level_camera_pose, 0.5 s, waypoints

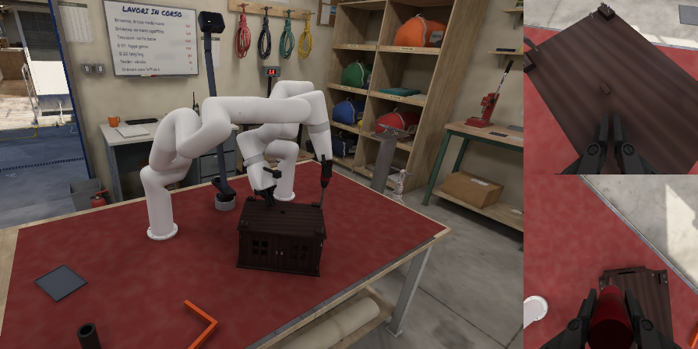R 261 408 948, 31 95 -7, -21 0 -98, 36. L 60 554 954, 40 81 -43, -73 0 -69, 7. Camera 762, 2 42 91, 100 -5 0
R565602487531595493479500402036 L515638489540581457427500431007

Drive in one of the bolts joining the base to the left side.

R565602487531595493479500402027 L515638489540581457427500431009
